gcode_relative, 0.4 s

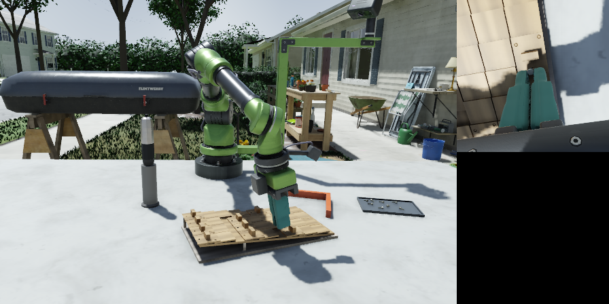R 504 134 51, -7 19 -98, 95 32 0, 6. Camera 1157 4 359, -97 2 -24, 2 100 1

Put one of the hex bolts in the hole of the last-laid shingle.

G91 G1 X0.6 Y0.8 Z-2.5 A0.0 B0.0 C0.0 S0.1
